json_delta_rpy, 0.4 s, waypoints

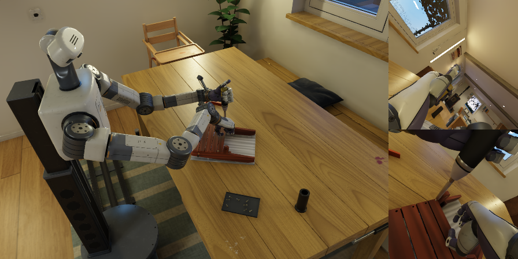R 667 48 67, 0 0 -100, 99 16 0, 7, tips 18 31 107, 18 63 107, 7 43 74, -10 40 66, -21 39 59. L 672 82 276, -20 -95 25, -95 13 -29, 0, tips 67 -95 79, 22 -50 87, 5 -45 83, -11 -42 79, -29 -46 75. Base. Camera 323 -1036 1037, 13 77 -63, 97 -23 -7

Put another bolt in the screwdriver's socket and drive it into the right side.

{"right": {"position": {"x": 0.1, "y": 0.1, "z": 0.1}, "thumb": {"thumb_x": 0.0, "thumb_y": 0.1, "thumb_z": 0.0}, "index": {"index_x": 0.3, "index_y": 0.1, "index_z": -0.2}, "middle": {"middle_x": -0.1, "middle_y": 0.0, "middle_z": -0.4}, "ring": {"ring_x": -0.1, "ring_y": 0.3, "ring_z": -0.6}, "little": {"little_x": 0.5, "little_y": 0.1, "little_z": -0.4}}, "left": {"position": {"x": 0.2, "y": 0.2, "z": -3.6}, "rotation": {"roll": 0.3, "pitch": -0.1, "yaw": 0.0}, "thumb": {"thumb_x": -2.1, "thumb_y": -0.8, "thumb_z": 0.7}, "index": {"index_x": 0.0, "index_y": 1.3, "index_z": -4.1}, "middle": {"middle_x": 0.0, "middle_y": 0.6, "middle_z": -4.7}, "ring": {"ring_x": -0.1, "ring_y": -0.1, "ring_z": -3.4}, "little": {"little_x": 0.0, "little_y": 0.4, "little_z": -1.5}}, "base": {"forward": 0.0, "left": -0.5, "turn_left": 0.0}}
